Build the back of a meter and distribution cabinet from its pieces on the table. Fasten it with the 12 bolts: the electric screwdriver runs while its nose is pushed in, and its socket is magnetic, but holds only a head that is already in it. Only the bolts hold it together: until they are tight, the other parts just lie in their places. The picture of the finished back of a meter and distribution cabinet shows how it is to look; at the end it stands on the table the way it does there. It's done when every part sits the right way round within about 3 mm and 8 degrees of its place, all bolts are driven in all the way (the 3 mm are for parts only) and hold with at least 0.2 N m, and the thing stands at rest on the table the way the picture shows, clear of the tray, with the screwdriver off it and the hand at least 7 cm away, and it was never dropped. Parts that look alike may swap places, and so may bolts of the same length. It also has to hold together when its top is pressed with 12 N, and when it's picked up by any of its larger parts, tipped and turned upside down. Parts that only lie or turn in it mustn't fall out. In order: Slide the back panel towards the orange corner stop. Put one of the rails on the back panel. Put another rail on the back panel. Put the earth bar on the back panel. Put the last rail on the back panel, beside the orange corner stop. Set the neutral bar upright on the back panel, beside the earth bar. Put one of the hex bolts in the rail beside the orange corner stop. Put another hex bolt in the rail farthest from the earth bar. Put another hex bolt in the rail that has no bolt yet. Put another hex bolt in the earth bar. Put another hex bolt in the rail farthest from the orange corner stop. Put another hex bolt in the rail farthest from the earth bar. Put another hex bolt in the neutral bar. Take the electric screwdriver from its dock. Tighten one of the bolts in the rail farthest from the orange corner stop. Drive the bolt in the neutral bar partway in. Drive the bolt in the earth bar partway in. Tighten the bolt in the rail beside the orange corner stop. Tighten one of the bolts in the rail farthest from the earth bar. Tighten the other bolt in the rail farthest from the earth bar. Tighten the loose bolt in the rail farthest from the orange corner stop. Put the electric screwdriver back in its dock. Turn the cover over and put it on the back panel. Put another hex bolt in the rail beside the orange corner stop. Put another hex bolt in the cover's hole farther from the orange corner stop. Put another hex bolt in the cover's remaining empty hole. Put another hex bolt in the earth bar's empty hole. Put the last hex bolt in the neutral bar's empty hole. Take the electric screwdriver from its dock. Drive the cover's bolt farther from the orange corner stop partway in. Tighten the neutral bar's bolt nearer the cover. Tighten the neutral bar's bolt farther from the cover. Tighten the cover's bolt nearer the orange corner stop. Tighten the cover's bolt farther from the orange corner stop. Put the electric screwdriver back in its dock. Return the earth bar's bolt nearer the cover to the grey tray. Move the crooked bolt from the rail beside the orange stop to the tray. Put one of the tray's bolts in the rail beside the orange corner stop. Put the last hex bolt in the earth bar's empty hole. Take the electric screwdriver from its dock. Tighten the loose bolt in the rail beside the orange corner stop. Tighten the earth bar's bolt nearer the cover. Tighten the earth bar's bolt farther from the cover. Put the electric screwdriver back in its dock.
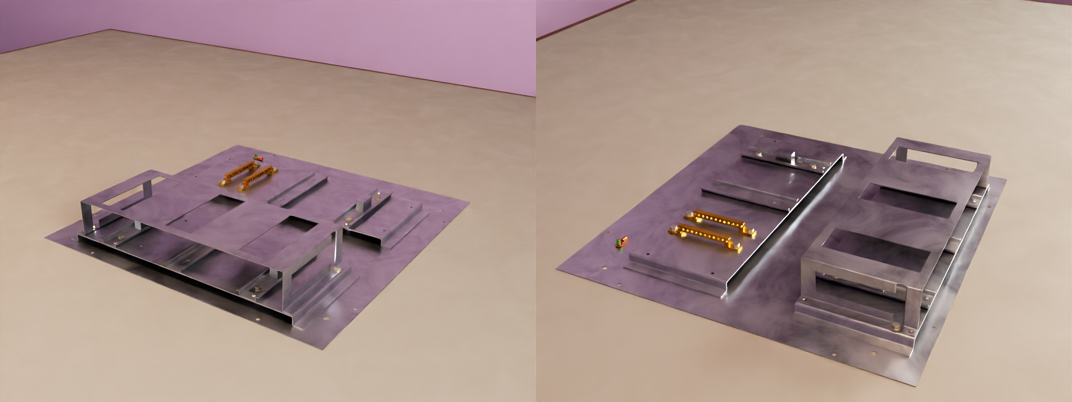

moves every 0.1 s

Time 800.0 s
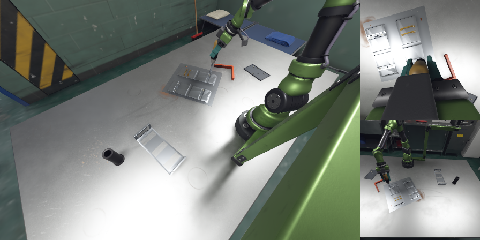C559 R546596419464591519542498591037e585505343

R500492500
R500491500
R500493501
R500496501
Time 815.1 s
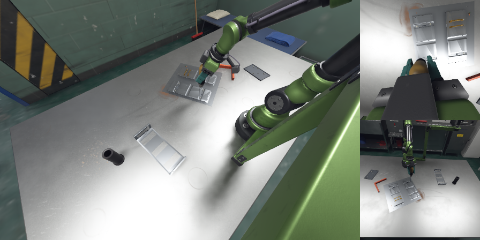C559 R523595366470592524536488593037e590502309

R499503498502503498500
hold
R500501500
hold
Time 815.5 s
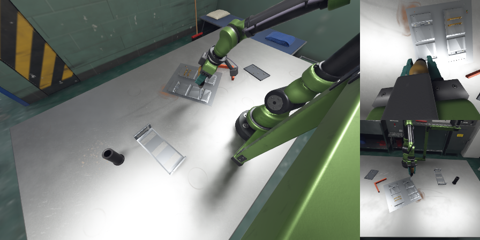C559 R522596366472592526538485591037e589502309

R500499500
hold
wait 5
R500500500500501500500
R500500499
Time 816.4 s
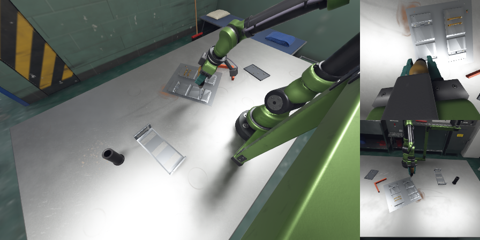C559 R522596366473592527539485591037e589502309

R501501499
hold
R501501500
hold
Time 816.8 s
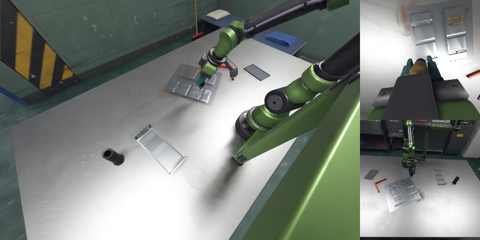C559 R522597366472592527539485591037e589502309

hold
R500500500
hold
R500500500
hold
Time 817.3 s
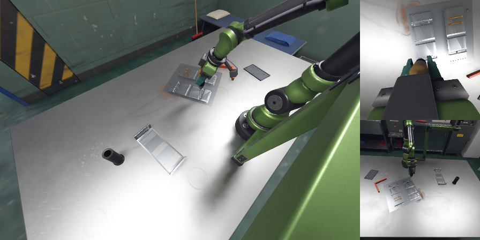C559 R523597366473592527539485591037e589502309

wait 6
R501500500
R502499501498500502500
R504499503497500503500
R504499504497500503500
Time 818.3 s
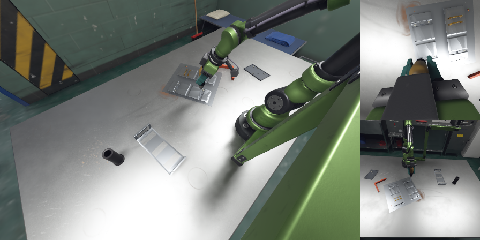C559 R523597366470592525539488591037e590502309

R504499504497500503500
R504499504497500503500
R505500504497500503500
R505499504497500504500
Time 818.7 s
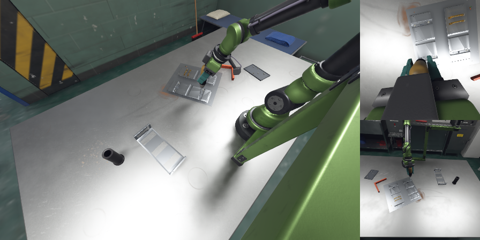C559 R525597368465592520539495592037e591502310

R504499503497500503500
R502499502
hold
hold
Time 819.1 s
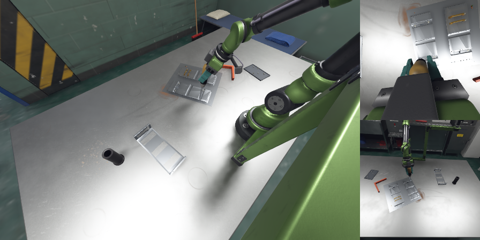C559 R526597369463591517539499592037e591501311

hold
hold
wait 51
R500500500
R500501500
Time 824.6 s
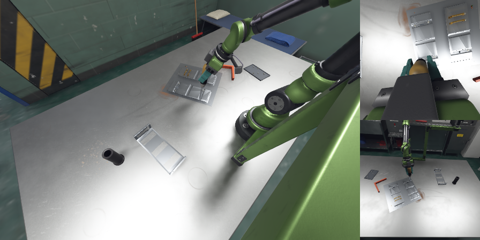C559 R526597369463591517540499592037e591501311

R500503500
R500505500
R500506500
hold
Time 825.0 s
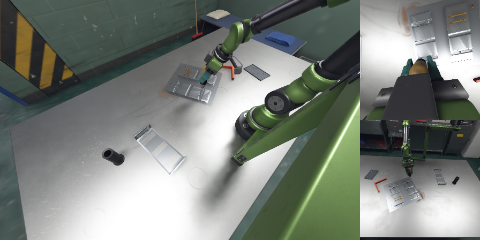C559 R526598369463591517540499592037e591501312

hold
hold
hold
R501504500
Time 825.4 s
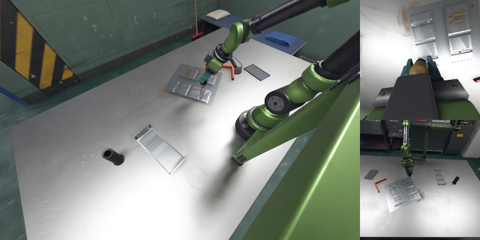C559 R526598369463591517540499592037e591501312

hold
R500504499
hold
hold
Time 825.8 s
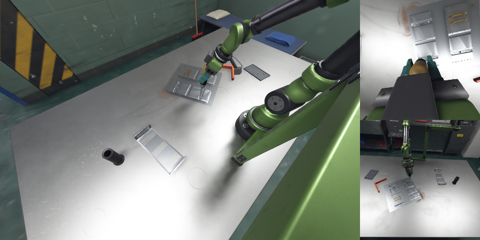C559 R526598369463591518540498592037e591501312

hold
hold
hold
hold
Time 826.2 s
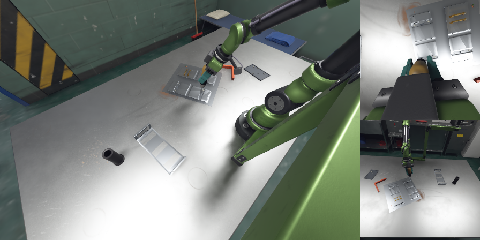C559 R526598369463591518540498592037e591501312

hold
hold
R500504500
hold
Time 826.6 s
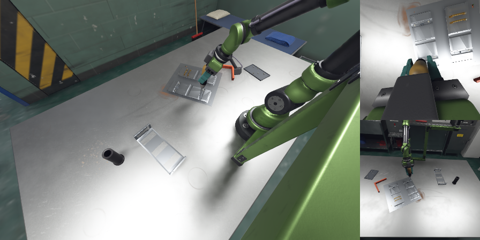C559 R526598369463591517540499592037e591501312

hold
hold
R500504499
hold
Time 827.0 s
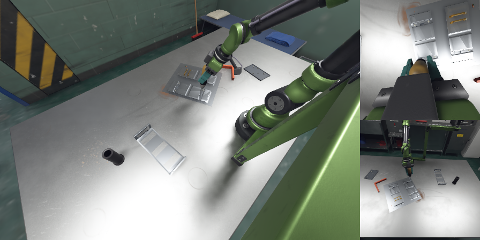C559 R526598369463591517540499592037e591501312

R500504500
hold
hold
hold
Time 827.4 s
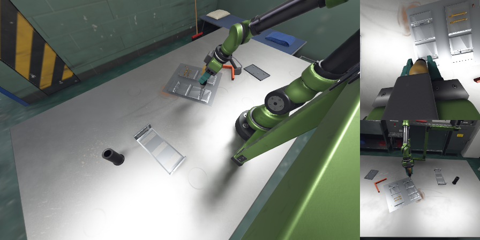C559 R526598369463591517540499592037e590501312

R500504500
hold
hold
hold
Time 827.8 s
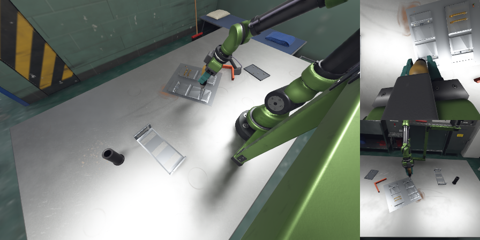C559 R526599369463591517540499592037e590501312

hold
hold
hold
hold
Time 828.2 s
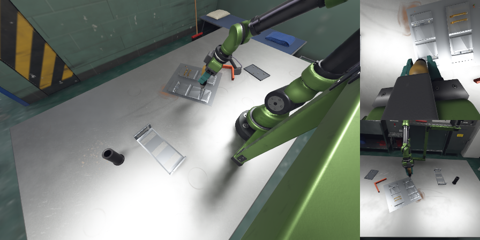C559 R526599369463591517539499592037e590501312

hold
hold
R501503500
R501501500
